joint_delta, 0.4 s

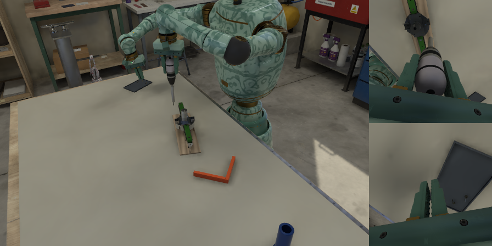R joints 93 54 -95 85 -115 103 -59, 506 -329 75, -21 10 -97, 82 -53 -23, 5. L joints 111 31 -79 94 -128 132 65, 508 136 297, -1 -1 -100, 74 -68 0, 36. Torso joints 255. Base. Camera 908 1126 779, -34 -75 -57, -90 44 -5

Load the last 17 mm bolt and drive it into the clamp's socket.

R526487399448355551564502 L466604495568491473434465 T498 B500500500
